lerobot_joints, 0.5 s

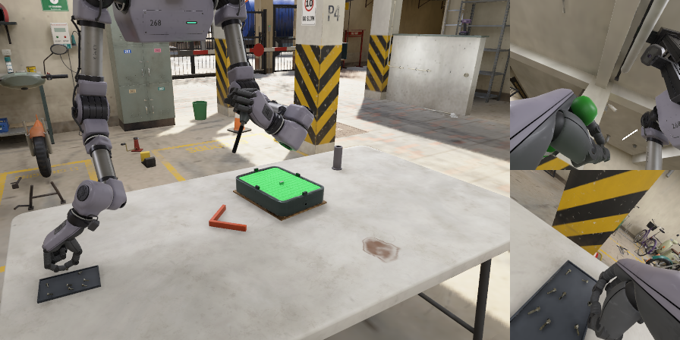R joints -6 10 59 -30 -63 118, 274 -464 24, 0 1 -100, -19 -98 -1, 0, tips 16 40 107, 21 50 109, 5 45 65, -12 42 58, -28 40 53. L joints 13 -1 77 128 -106 -27, 363 19 457, -74 -65 19, -52 37 -77, 4, tips 15 -20 127, 19 -35 117, 5 -44 78, -11 -40 76, -27 -37 73. Torso joints 676. Base. Camera 1262 -525 641, -76 54 -37, 58 82 -1
{"right_j1.pos": -6.4, "right_j2.pos": 9.6, "right_j3.pos": 58.6, "right_j4.pos": -30.0, "right_j5.pos": -63.4, "right_j6.pos": 117.6, "right_grip.pos": 0, "right_thumb_x.pos": 15.5, "right_thumb_y.pos": 40.4, "right_thumb_z.pos": 107.4, "right_index_x.pos": 21.1, "right_index_y.pos": 50.0, "right_index_z.pos": 108.9, "right_middle_x.pos": 5.0, "right_middle_y.pos": 44.7, "right_middle_z.pos": 64.8, "right_ring_x.pos": -11.7, "right_ring_y.pos": 42.2, "right_ring_z.pos": 57.7, "right_little_x.pos": -27.6, "right_little_y.pos": 39.8, "right_little_z.pos": 52.8, "left_j1.pos": 13.4, "left_j2.pos": -1.2, "left_j3.pos": 76.5, "left_j4.pos": 128.4, "left_j5.pos": -105.7, "left_j6.pos": -26.6, "left_grip.pos": 5, "left_thumb_x.pos": 15.2, "left_thumb_y.pos": -20.3, "left_thumb_z.pos": 126.6, "left_index_x.pos": 19.5, "left_index_y.pos": -35.2, "left_index_z.pos": 117.1, "left_middle_x.pos": 5.0, "left_middle_y.pos": -44.2, "left_middle_z.pos": 77.6, "left_ring_x.pos": -11.1, "left_ring_y.pos": -39.6, "left_ring_z.pos": 75.7, "left_little_x.pos": -26.6, "left_little_y.pos": -36.7, "left_little_z.pos": 73.2, "t1.pos": 676.0, "forward.pos": 0.0, "left.pos": 0.0, "turn_left.pos": 0.0}

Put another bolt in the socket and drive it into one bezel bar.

{"right_j1.pos": -8.1, "right_j2.pos": 9.7, "right_j3.pos": 63.6, "right_j4.pos": -28.7, "right_j5.pos": -64.9, "right_j6.pos": 115.1, "right_grip.pos": 0, "right_thumb_x.pos": 16.2, "right_thumb_y.pos": 42.4, "right_thumb_z.pos": 106.2, "right_index_x.pos": 21.2, "right_index_y.pos": 47.4, "right_index_z.pos": 106.6, "right_middle_x.pos": 5.0, "right_middle_y.pos": 44.6, "right_middle_z.pos": 64.5, "right_ring_x.pos": -11.8, "right_ring_y.pos": 42.1, "right_ring_z.pos": 57.8, "right_little_x.pos": -27.6, "right_little_y.pos": 39.7, "right_little_z.pos": 52.5, "left_j1.pos": 13.5, "left_j2.pos": -1.2, "left_j3.pos": 76.7, "left_j4.pos": 128.1, "left_j5.pos": -105.7, "left_j6.pos": -26.7, "left_grip.pos": 0, "left_thumb_x.pos": 15.6, "left_thumb_y.pos": -24.0, "left_thumb_z.pos": 126.4, "left_index_x.pos": 19.5, "left_index_y.pos": -33.5, "left_index_z.pos": 116.1, "left_middle_x.pos": 5.0, "left_middle_y.pos": -43.3, "left_middle_z.pos": 74.1, "left_ring_x.pos": -11.0, "left_ring_y.pos": -40.6, "left_ring_z.pos": 65.8, "left_little_x.pos": -26.7, "left_little_y.pos": -37.3, "left_little_z.pos": 58.9, "t1.pos": 676.1, "forward.pos": -0.1, "left.pos": 0.2, "turn_left.pos": 0.0}
